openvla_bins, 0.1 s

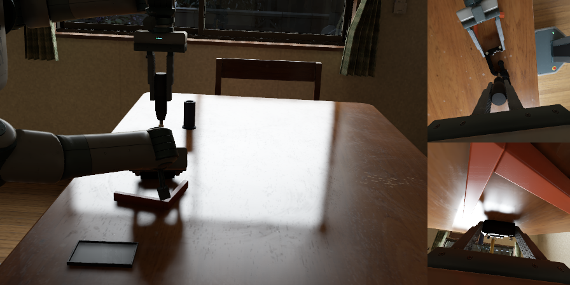R -141 70 1261, -11 23 97, -99 0 -12, 88. L -138 -122 1315, -3 95 32, -100 -5 6, 31. Base. Camera 490, 4 -95 -31

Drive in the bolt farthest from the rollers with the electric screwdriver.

128 128 128 128 128 128 95 128 128 128 128 128 128 43 128 128 128
